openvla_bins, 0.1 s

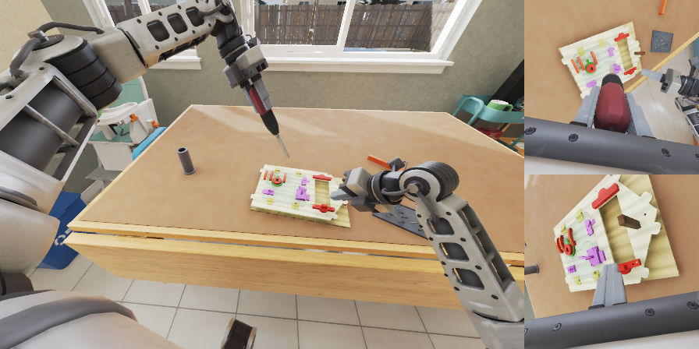R 204 59 483, -35 22 91, 81 57 17, 0. L 2 -183 467, 47 75 46, 60 11 -79, 34. Base. Head 20 42. Camera 459, 0 -74 -67

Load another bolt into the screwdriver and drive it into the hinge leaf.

140 128 128 110 142 150 1 128 128 128 128 128 128 1 128 128 128 128 128
